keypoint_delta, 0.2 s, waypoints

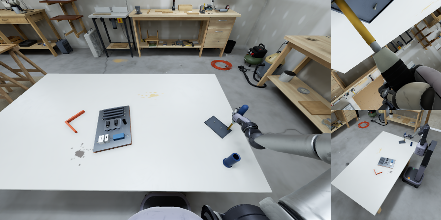R 431 500 409, 62 8 78, -78 16 60, 0, tips 14 55 98, 18 60 105, 4 32 102, -10 44 101. Base. Head 0 50. Camera 1406, 0 76 65, 100 0 0

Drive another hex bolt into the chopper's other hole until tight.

R498501505485500513483500510t501511493i499494499m500498499r500500500 B500500500
